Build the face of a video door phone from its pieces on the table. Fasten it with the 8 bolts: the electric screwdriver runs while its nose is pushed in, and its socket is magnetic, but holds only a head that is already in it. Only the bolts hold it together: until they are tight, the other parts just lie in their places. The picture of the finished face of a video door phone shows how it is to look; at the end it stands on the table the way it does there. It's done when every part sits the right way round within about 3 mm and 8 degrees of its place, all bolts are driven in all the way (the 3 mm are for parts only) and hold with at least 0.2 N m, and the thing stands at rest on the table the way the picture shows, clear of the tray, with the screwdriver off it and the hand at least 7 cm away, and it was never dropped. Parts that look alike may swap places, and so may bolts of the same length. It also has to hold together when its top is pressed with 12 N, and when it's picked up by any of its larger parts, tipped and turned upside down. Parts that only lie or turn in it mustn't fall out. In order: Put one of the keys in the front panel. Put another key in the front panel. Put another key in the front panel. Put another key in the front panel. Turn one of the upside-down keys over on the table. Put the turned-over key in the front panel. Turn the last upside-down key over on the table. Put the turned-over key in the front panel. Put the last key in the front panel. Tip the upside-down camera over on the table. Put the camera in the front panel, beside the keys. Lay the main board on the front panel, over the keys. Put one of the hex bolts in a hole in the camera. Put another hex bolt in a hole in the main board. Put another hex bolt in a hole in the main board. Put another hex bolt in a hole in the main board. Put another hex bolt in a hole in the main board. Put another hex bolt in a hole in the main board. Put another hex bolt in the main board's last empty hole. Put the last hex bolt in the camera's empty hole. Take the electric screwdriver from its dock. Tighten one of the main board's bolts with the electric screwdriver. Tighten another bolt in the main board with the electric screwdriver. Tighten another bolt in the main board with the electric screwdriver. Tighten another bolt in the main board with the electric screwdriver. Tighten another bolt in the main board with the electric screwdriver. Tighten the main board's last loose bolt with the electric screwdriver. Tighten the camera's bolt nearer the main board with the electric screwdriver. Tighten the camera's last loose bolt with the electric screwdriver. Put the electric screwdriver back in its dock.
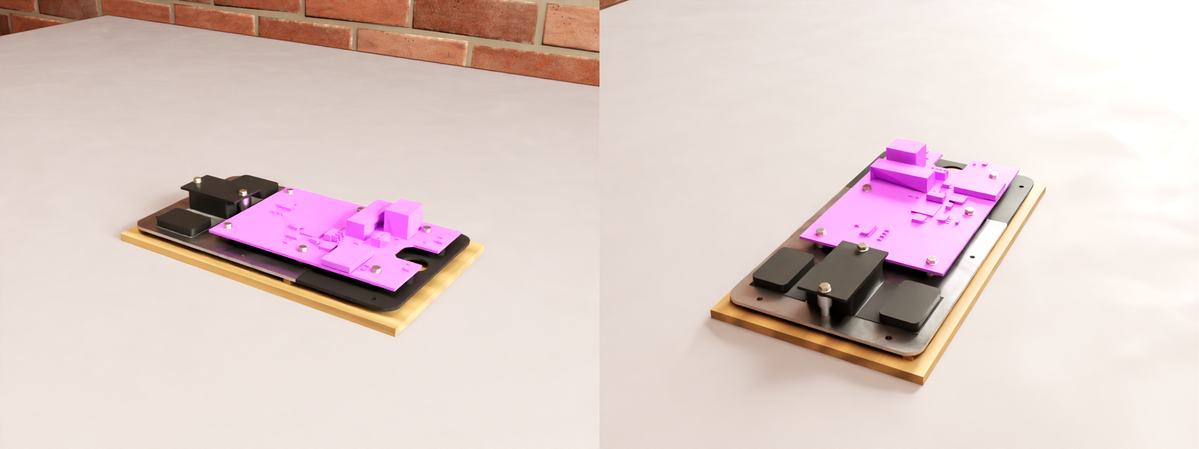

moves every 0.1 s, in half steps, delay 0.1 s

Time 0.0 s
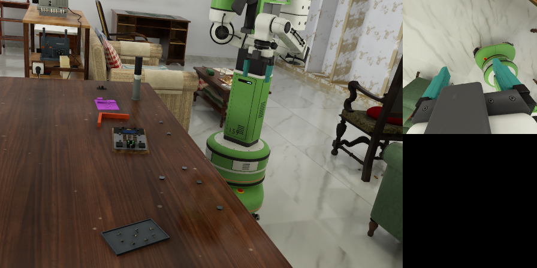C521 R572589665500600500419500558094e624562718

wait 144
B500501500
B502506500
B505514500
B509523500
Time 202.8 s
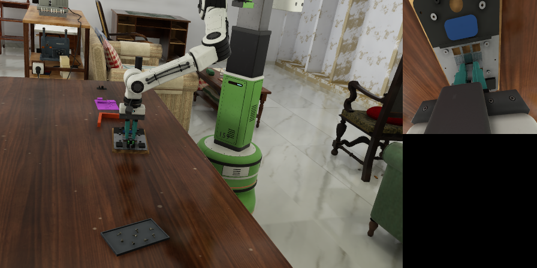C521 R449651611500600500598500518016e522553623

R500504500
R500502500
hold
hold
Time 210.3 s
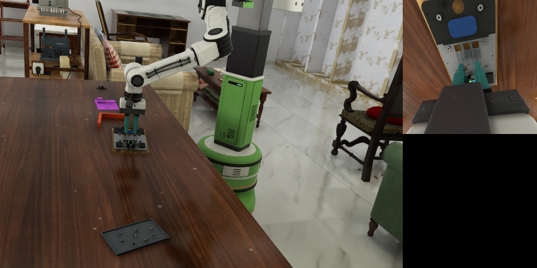C521 R449646611500600500598500518022e523549622

hold
R500496500
hold
hold
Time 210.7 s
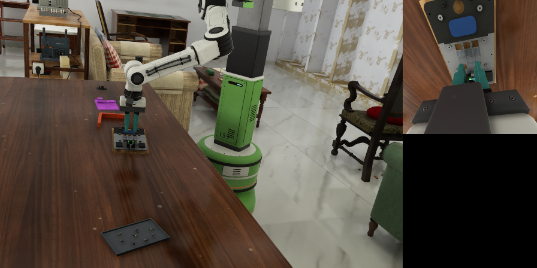C521 R449643611500600500598500518022e523548622

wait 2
B496495500
B490485500
B483475500
B478469500
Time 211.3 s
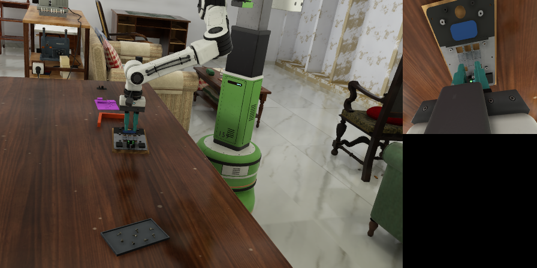C521 R448643614500600500598500518022e522548625

B476465500
B475464500
B477467500
B482474500
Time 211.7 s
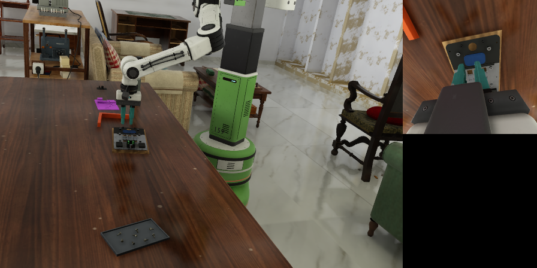C521 R442644632500600500598500518022e516548642

B489484500
hold
hold
R500500500
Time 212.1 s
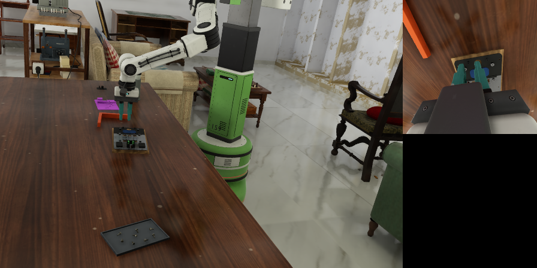C521 R439643640500600500598500518022e513548651

hold
hold
hold
hold
hold
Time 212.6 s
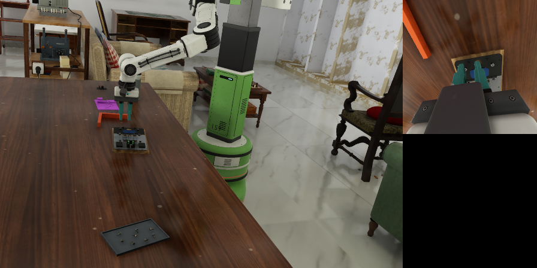C521 R439643640500600500598500518022e513548651

hold
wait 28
R499500503500498500540
R496498510498494501540
R492496523496486500540
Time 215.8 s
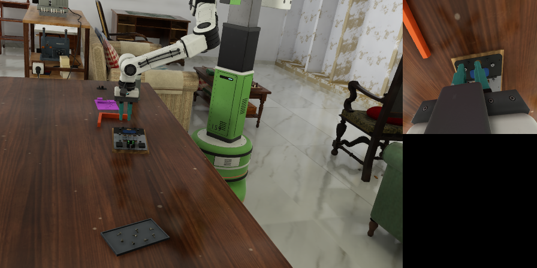C521 R438644640500600500598500520022e513548651

R486496540492472497540
R479496559491460495540
R470496575489450494540
R468496585488444492540e436504503
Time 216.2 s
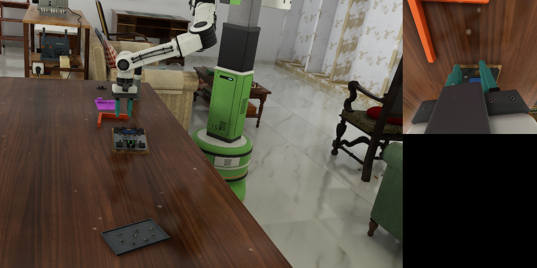C521 R435643650503600495591499541044e509548651

R467498592487440490539
R467498592487438490500
R466498590489438489500
R468498589490438487500
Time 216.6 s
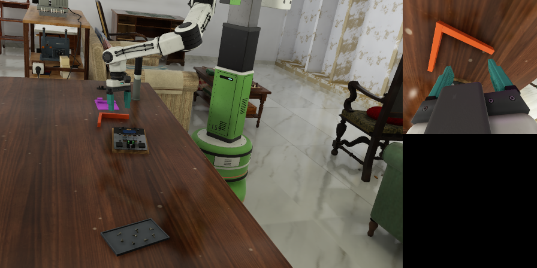C521 R428642667512599489569499573076e494551652

R467500587492438486500e414528533
R468500589494440485500
R468500589496440484500
R468500589498440484500
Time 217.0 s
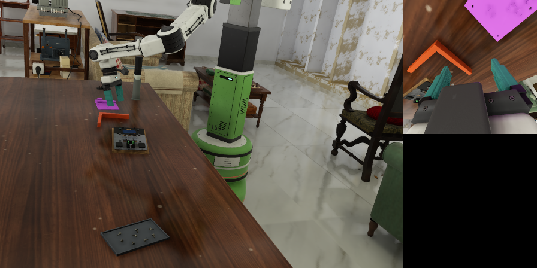C521 R421642688528596493525499597088e477557659

R468498589500438485500
R468498591502438484500e449532545
R468500591502440484500
R467500592505440485500
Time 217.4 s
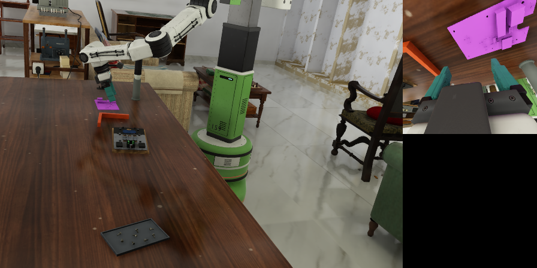C521 R414642707539592509480499598088e464565669

R466500590505438487500
R468500589508438488500
R468500591510440487500e491534536
R468500591511440489500
